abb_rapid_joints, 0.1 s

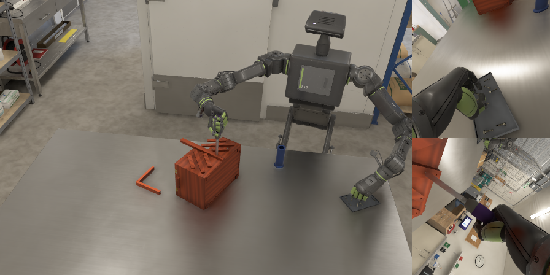R joints 81 40 -48 46 -61 59 33, 739 -309 1120, 97 16 -19, -19 97 -14, 0, tips 36 63 103, 20 36 70, 5 35 70, -10 31 65, -21 38 55. L joints 41 49 -38 77 86 -67 -38, 527 299 784, -8 -7 -99, -67 75 0, 1, tips 18 -35 106, 19 -59 108, 6 -43 74, -10 -40 66, -21 -39 59. Torso joints 367. Base. Camera 1996 96 2090, -76 -27 -60, -34 94 1
T_ROB_R: MoveAbsJ [81.1,39.9,-48.3,45.6,-61.5,58.7,33.0], vmax, fine, tool0;
T_ROB_R: g_MoveTo 0.0;
T_ROB_R: Set_thumb [35.6,63.4,102.6];
T_ROB_R: Set_index [19.9,35.9,70.1];
T_ROB_R: Set_middle [4.9,34.8,69.5];
T_ROB_R: Set_ring [-9.6,31.5,64.6];
T_ROB_R: Set_little [-21.0,38.0,54.7];
T_ROB_L: MoveAbsJ [40.8,49.0,-37.7,77.5,85.6,-66.6,-37.9], vmax, fine, tool0;
T_ROB_L: g_MoveTo 0.9;
T_ROB_L: Set_thumb [17.7,-35.0,105.9];
T_ROB_L: Set_index [18.5,-58.8,107.7];
T_ROB_L: Set_middle [6.4,-43.0,73.6];
T_ROB_L: Set_ring [-10.0,-40.1,65.9];
T_ROB_L: Set_little [-21.4,-39.3,59.2];
Set_torso [367.3];
Set_base [0.0,0.0,0.0];

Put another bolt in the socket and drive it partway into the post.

T_ROB_R: MoveAbsJ [80.6,40.0,-48.1,45.8,-61.3,58.4,32.6], vmax, fine, tool0;
T_ROB_R: Set_thumb [34.4,65.2,102.3];
T_ROB_R: Set_index [21.3,44.0,57.6];
T_ROB_R: Set_middle [4.6,43.8,58.5];
T_ROB_R: Set_ring [-10.9,42.5,52.5];
T_ROB_R: Set_little [-19.9,38.5,54.8];
T_ROB_L: g_MoveTo 0.8;
T_ROB_L: Set_thumb [17.6,-35.1,105.9];
T_ROB_L: Set_index [18.7,-58.6,107.5];
T_ROB_L: Set_middle [6.4,-43.1,73.8];
T_ROB_L: Set_ring [-10.1,-40.1,66.0];
T_ROB_L: Set_little [-21.2,-39.3,59.3];
